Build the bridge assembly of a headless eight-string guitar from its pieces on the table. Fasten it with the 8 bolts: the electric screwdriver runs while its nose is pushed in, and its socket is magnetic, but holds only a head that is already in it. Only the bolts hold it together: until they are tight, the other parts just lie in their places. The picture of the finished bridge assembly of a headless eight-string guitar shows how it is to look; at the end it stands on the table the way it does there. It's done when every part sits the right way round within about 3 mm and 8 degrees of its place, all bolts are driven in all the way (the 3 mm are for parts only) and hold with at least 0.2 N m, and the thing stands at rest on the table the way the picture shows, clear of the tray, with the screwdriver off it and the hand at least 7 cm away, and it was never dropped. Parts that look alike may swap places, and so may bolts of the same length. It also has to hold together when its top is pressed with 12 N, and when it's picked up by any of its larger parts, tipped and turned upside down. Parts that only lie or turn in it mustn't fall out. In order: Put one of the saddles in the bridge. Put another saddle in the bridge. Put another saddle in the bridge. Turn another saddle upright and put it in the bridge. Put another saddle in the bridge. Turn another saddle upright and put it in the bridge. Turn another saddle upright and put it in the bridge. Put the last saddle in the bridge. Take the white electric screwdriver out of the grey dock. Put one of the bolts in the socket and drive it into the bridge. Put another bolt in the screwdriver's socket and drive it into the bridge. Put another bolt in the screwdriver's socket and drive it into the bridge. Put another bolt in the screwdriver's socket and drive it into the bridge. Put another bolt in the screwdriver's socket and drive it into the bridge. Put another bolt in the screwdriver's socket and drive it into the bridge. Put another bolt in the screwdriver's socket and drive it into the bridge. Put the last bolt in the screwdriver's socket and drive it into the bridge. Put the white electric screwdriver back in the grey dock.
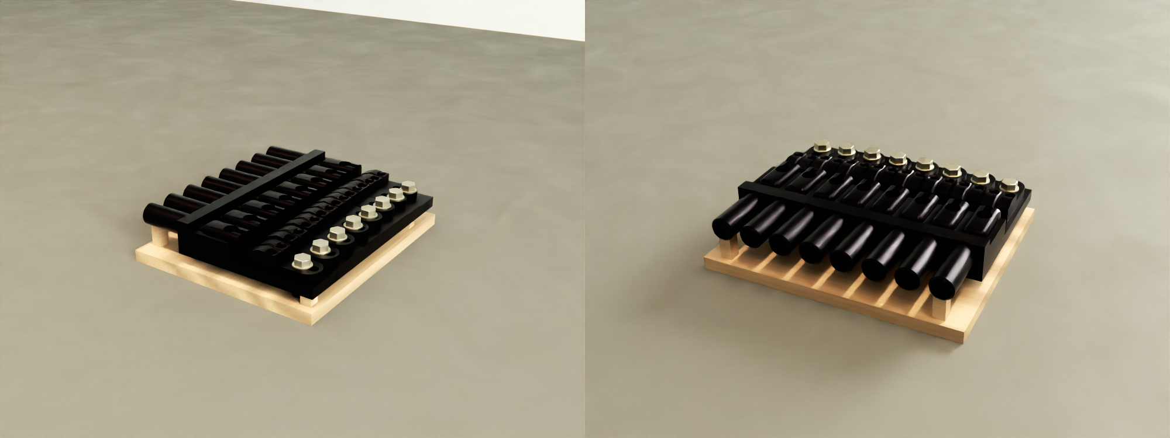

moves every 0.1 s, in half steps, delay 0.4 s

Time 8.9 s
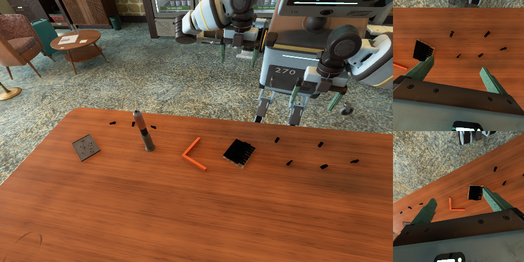C548 R534596423500600500592500461110e482577467 L593613377500600500592500461110e663586357

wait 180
B500499501
B501495502
B501491504
B501487506
B502483508
B503479510
B503475511
B503472513
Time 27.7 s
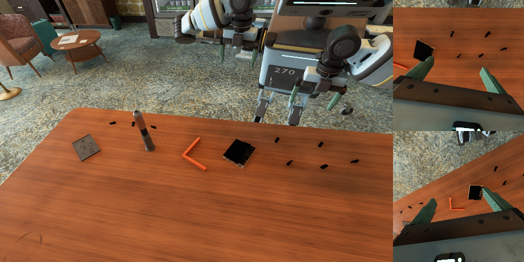C548 R532596422500600500592500461110e479577466 L592613377500600500592500462110e661586358

B504469514
B504467515
B504465516
B505463517
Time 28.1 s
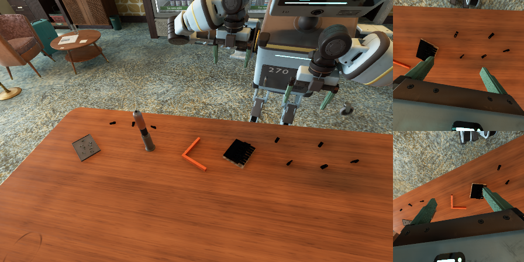C548 R524596422500600500593500464110e470577464 L586613379500600500593500464110e655586362

B505462518
B505461518
B505462518
B505462517
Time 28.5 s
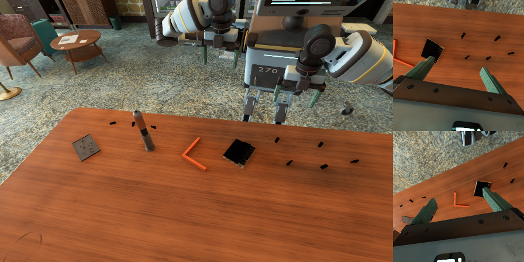C548 R513596422500600500595500469110e456577461 L577613381500600500595500469110e646586368

B505463517
B504464516
B504466516
B504468515
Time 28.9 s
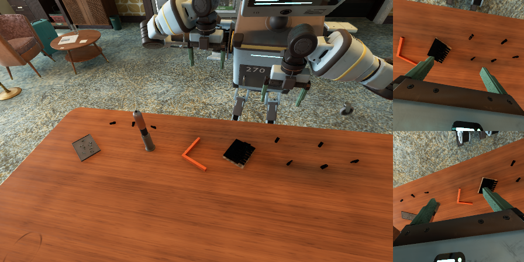C548 R500596420500600500596500474110e441577456 L566613383500600500597500474110e636586374

B504471514
B503474512
B503477510
B502481509
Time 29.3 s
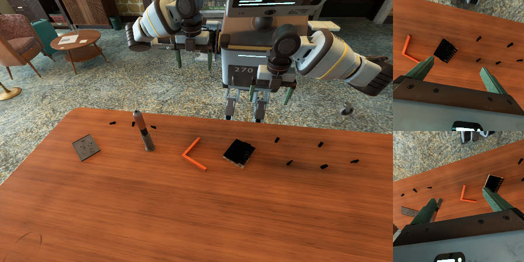C548 R488596418500600500598500478110e428577452 L556613385500600500598500479110e626586378

B502485507
B501489505
B501493503
hold
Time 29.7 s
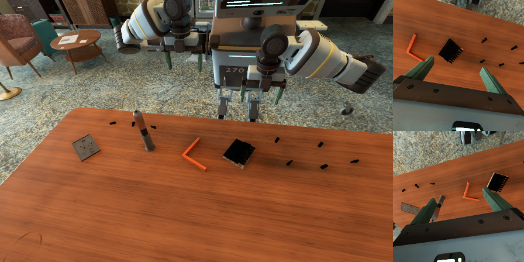C548 R480596417500600500598500482110e419577448 L548613385500600500598500482110e620586381

hold
hold
hold
hold
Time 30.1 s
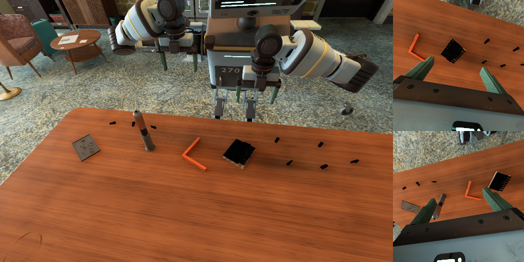C548 R477596416500600500599500483110e416577447 L546613385500600500599500483110e618586382

hold
hold
hold
hold
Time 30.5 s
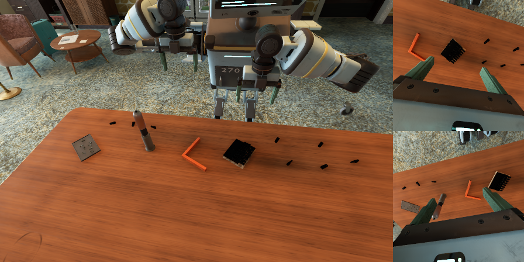C548 R477596416500600500599500483110e417577447 L546613385500600500599500483110e618586382

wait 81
R498502499 L502502501
R492508503 L508508502
R481518506500502500496e485504526 L516518503500498500496e523496502
R463534511500510500500e474508554 L529536509500486500500e546486507
R448550515500520500496 L540550513500470500496e563478513
R440558518500540500500 L545554513500448500496e562484514
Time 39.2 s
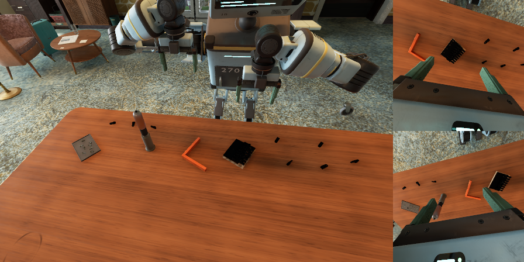C548 R476596416500600500599500483110e416578448 L547614386500600500599500483110e619587382

R438556514500560500496 L543548512500428500496
R439558515500572500500e474536572 L541550511502420501496
R444554515500578500496 L539546510500418500496
R446554516500578500500 L540548513500418500496
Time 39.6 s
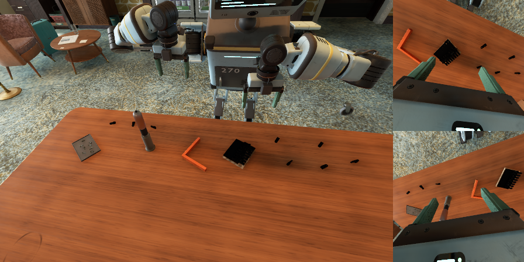C548 R468604418500600500596500472102e411580457 L553622387500600500600500499102e627584384

R445554518500576500496 L542550514500418500496
R445552518500578500500 L541546511500418500496
R445554518500578500496 L539546510500418500496e541514516
R444554515500578500500 L540546513502418501496
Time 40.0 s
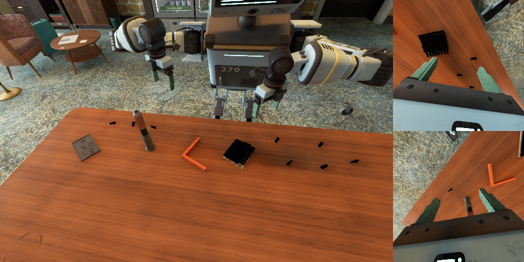C548 R454618422500600501563500422094e405590475 L563634390500600500579500561094e640586387

R444552515500576500496 L540546513500418500496e540532517
R446552516500576500500e504516555 L541546511500420500496
R446556516502576501496 L539546510500420500496
R444554515502578501500 L539548512501418498496e538522523
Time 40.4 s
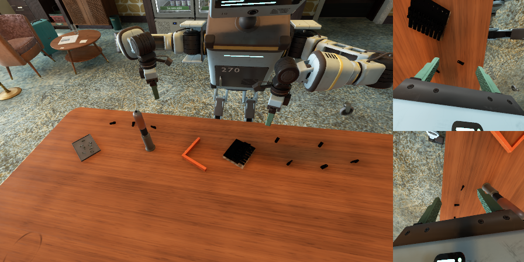C548 R442630425501600500509500400086e404596489 L572644393500600500529500596086e649590390

R442552514499578502496e510508545 L539546512500418500496
R443556517499576502500 L543552512500420500496e541522526
R447556519500576500496 L544556515501424498496
R446550516500578500500 L543552512500444500496
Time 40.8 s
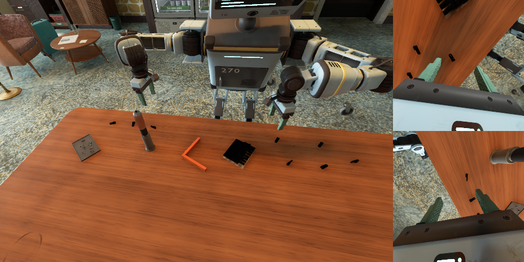C548 R430641428501600501453501412078e405597501 L580654395500600500470500595078e657597395

R444554515500576500496 L541558511500470500496
R440558518499572502500 L528550507500488500496
R435562520499564502496 L510534503500498500496
R438564519500542500500 L500516500500500500496
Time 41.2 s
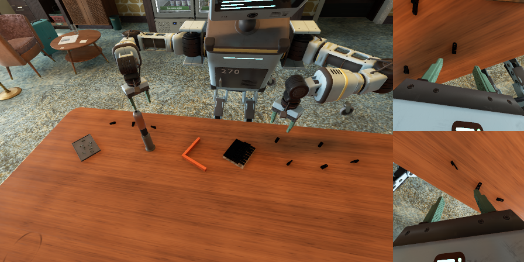C548 R419652432501600500416501445070e406601507 L588664398500600500428500570070e664601399

R447560514500520500496 L498506499500500500496
R469548509 L500500500500500500496
R490532502499502502496 L500500500500502500496
R500516500 L500500500500500500496
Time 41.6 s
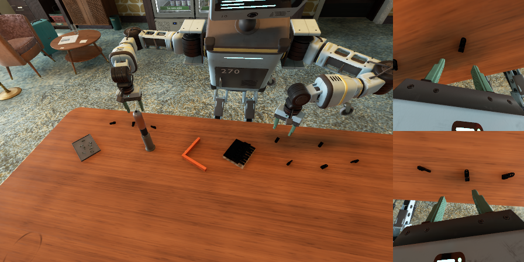C548 R406665435501600500400501492062e408600512 L593673399500600501423500563062e669606404

R500504500500500500496 L500500500500500500496
L500500500500500500496
R500500500500500500496 L500500500500500500496
L500500500500500500496
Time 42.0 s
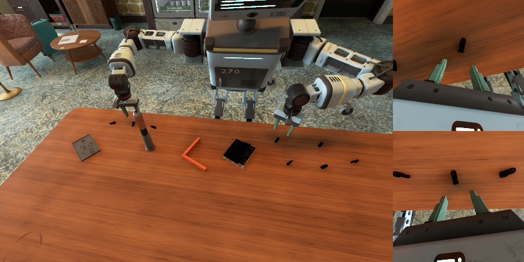C548 R401674437501600500400501498054e408600511 L593674399500600501423500563054e669607404

R500500500500500500496 L500500500500500500496
L500500500500500500496
R500500500500500500496 L500500500500500500496
L500500500500500500496
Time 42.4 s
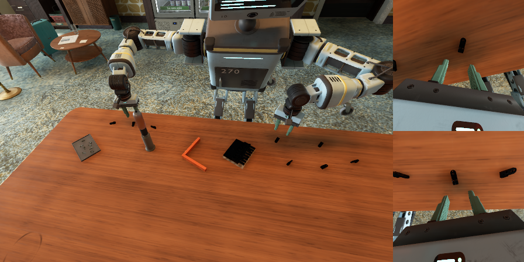C548 R401674437501600500400501498046e408600511 L593674399500600501423500563046e669607404

R500500500500500500496 L500500500500500500496
L500500500500500500496
R500500500500500500496 L500500500500500500496
L500500500500500500496
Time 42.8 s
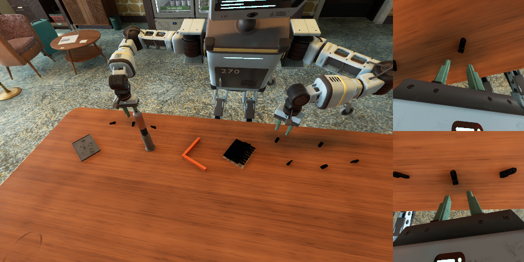C548 R401674437501600500400501498038e408600511 L593674399500600501423500563038e669607404

R500500500500500500496 L500500500500500500496
L500500500500500500496
R500500500500500500496 L500500500500500500496
L500500500500500500496
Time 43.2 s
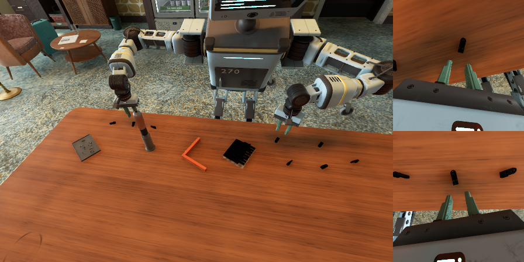C548 R401674437501600500400501498030e408600511 L593674399500600501423500563030e669607404

hold
hold
hold
hold
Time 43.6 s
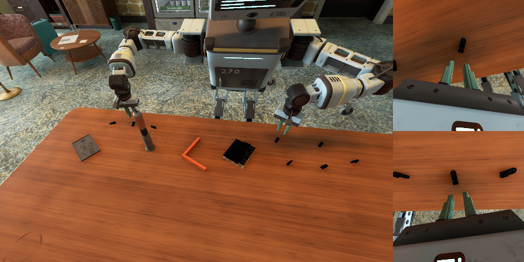C548 R401674437501600500400501498022e408600511 L593674399500600501423500563022e669607404

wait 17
L497500496
L492504489
L484510479
L474514467
L469516463
L473516469
L480514477
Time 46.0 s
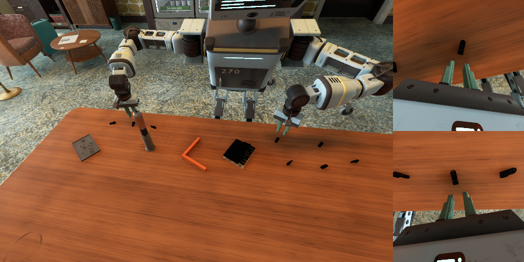C548 R401674437501600500400501498022e408600511 L591675397500600501423500563022e667608402

L487512485
L494510490
L498508495
L498506499
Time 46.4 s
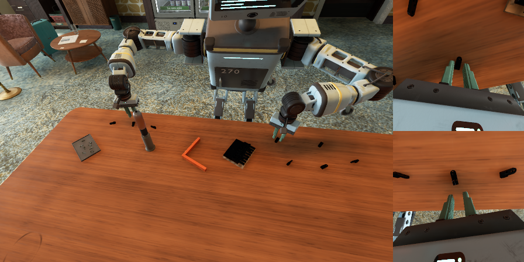C548 R401674437501600500400501498022e408600511 L585678390500600501423499563022e661610398

L500504500
hold
hold
hold
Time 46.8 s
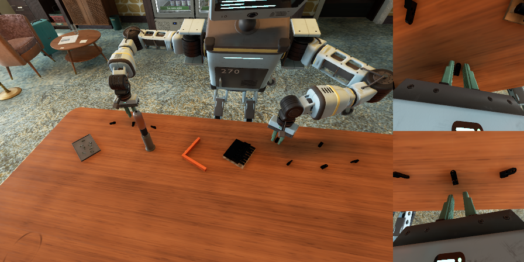C548 R401674437501600500400501498022e408600511 L585680389500600501423500563022e660611397

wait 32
L500500500500500500496
hold
L500500500500500500496
hold
L500500500500500500496
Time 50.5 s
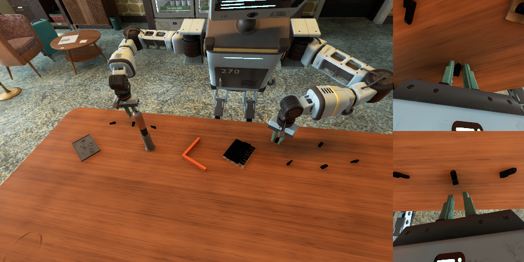C548 R401674437501600500400501498022e408600511 L585680389500600501423500563022e660611397

hold
L500500500500500500497
hold
L500500500500500500497
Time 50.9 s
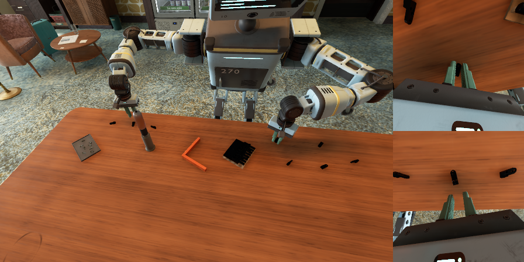C548 R401674437501600500400501498022e408600511 L585680389500600501423500563013e660611397

L500492500
L499482502
L491462500500504500500
L481446498500512500500e485468486
R500500500 L457444497500530500500
L435452497500550500500
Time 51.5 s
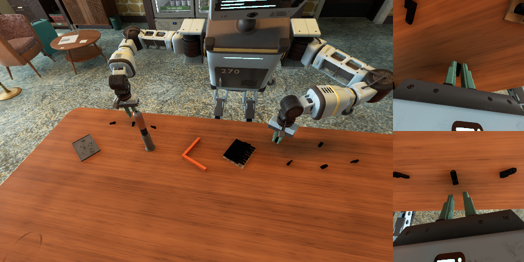C548 R401674437501600500400501498022e408600511 L585679389500600501423499563012e660610397

L417468497500562500500
L409484496500566500500
L406492497500568500500
L406496497500568500500e406492470
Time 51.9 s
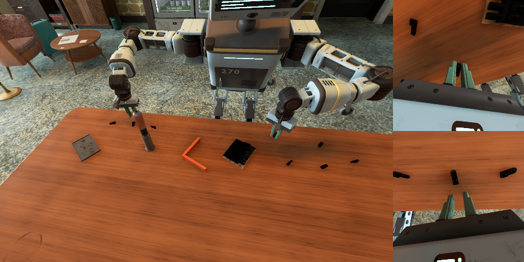C548 R401674437501600500400501498022e408600511 L576667388500600500438499579012e653604392

L409498496500566500500
L409498496499566502500
L408500498499568502500
L406500497499568502500
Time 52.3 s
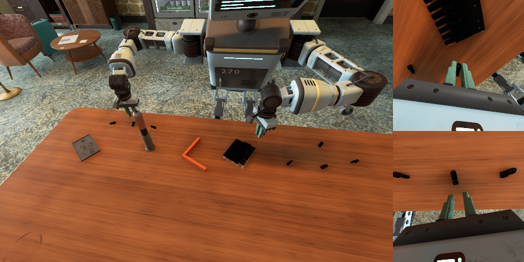C548 R401674437501600500400501498022e408600511 L556665387500600501484499599012e633603383

L406502497500564500500
L407504495500558500500
L418508496499542502500
L435514497499522502500
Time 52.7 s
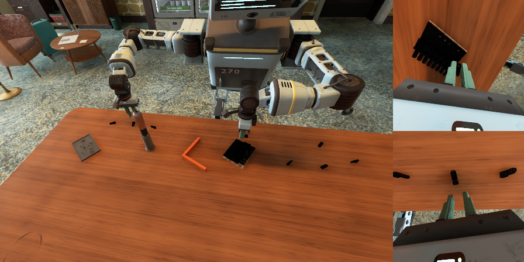C548 R401674437501600500400501498022e408600511 L539665387500600500527499596012e618603381

L459518498
L479518497
L492512498
hold
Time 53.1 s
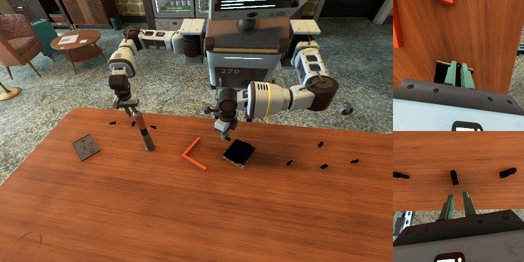C548 R401674437501600500400501498022e408600511 L519666386501600501561499580012e595605382

hold
hold
hold
hold
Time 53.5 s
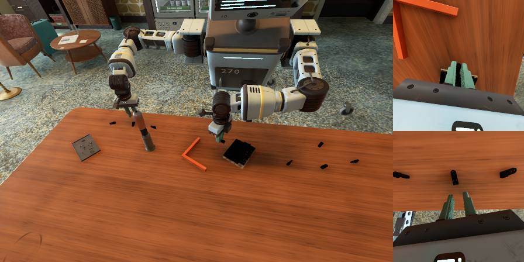C548 R401674437501600500400501498022e408600511 L516669385500600500561500579012e592606383

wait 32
L496496503
L487490509
L475482519
L465474532
L462478533
L472496522
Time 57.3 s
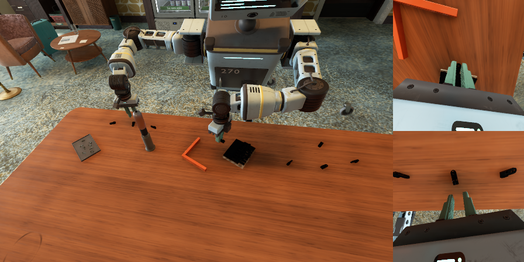C548 R401674437501600500400501498022e408600511 L515668386500600500561500579012e591606383

L485510513
L496508505500502500500
L500502500
hold
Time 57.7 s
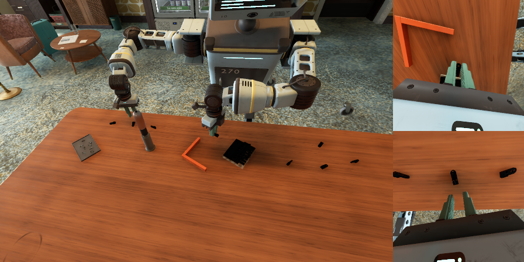C548 R401674437501600500400501498022e408600511 L508664392500600500561500579012e584604385

hold
hold
hold
hold
hold
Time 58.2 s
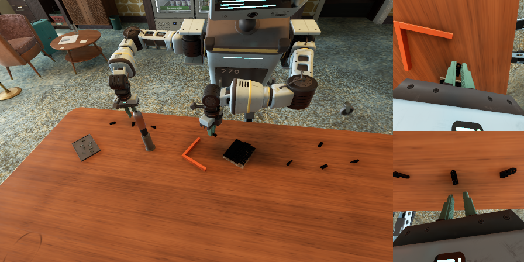C548 R401674437501600500400501498022e408600511 L507666393500600500561500579012e584605386

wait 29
L508498502
L521496508
L546490516e543486485
L572486521
L592484527
L601482529500500500500
L605484531
L606486534
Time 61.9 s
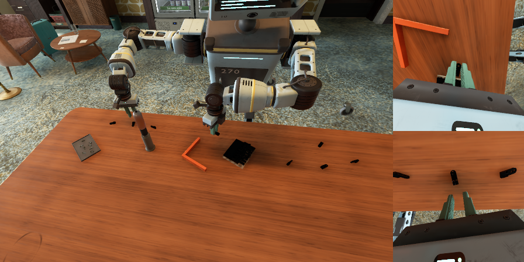C548 R401674437501600500400501498022e408600511 L514664395500600500561500579012e592603383

L594490530
L578496527
L555506520
L531516510
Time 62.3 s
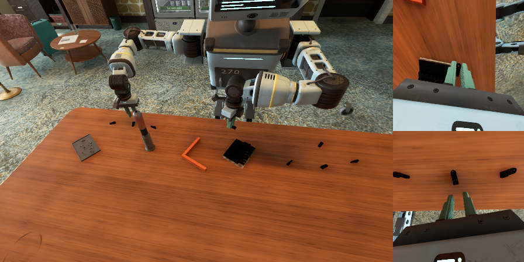C548 R401674437501600500400501498022e408600511 L536661402500600499561501579012e612601381

L513514504e510500503
hold
hold
hold
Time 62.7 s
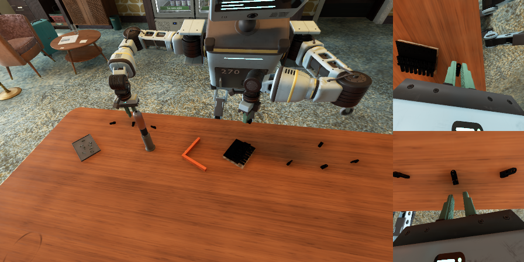C548 R401674437501600500400501498022e408600511 L550661407500600499561501579012e623601381

hold
hold
hold
hold
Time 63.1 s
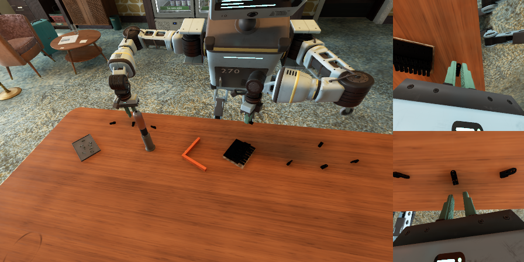C548 R401674437501600500400501498022e408599511 L551662407500600500561500579012e624601382

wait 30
L502498501
L507492508
L513482515
L521474526
L524476529
L518494522
L510508512
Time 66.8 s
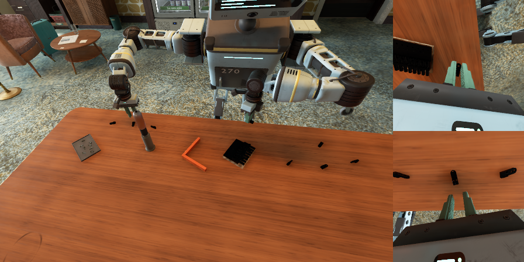C548 R401674437501600500400501498022e408599511 L553660409500600500561500579012e625600382

hold
hold
L499500502
hold
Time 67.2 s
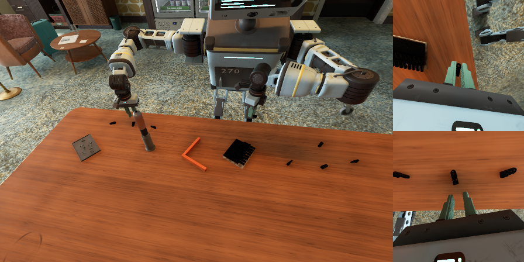C548 R401674437501600500400501498022e408599511 L556658413500600500561500579012e627599382

hold
hold
hold
hold
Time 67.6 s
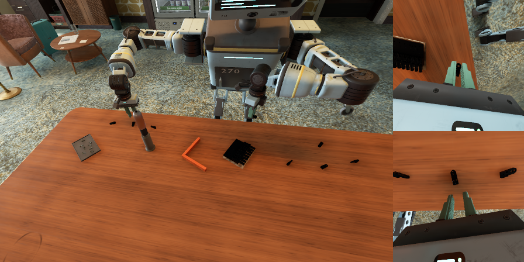C548 R401674437501600500400501498022e408599511 L556658414500600500561500579012e627599382

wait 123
R500502496
R502504487
R501508476
R500512462
R499516455
R500516458
R501514470
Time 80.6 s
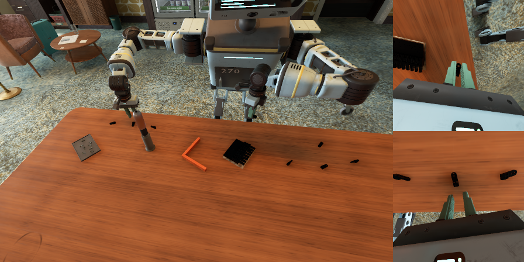C548 R401675434501600500400501498022e407600508 L556658414500600500561500579012e627599382

R501512480
R502510487
R501510494
R500508500
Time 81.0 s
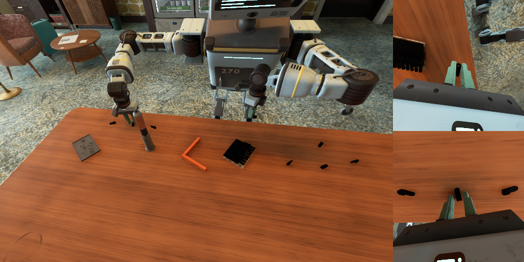C548 R401678426501600500400501498022e405601500 L556658413500600500561500579012e627599382

hold
R500500500
hold
hold
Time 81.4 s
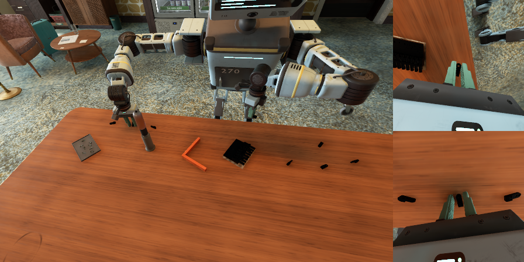C548 R401680424501600500400501498022e405601498 L556658413500600500561500579012e627599382

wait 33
R501502498
hold
hold
hold
hold
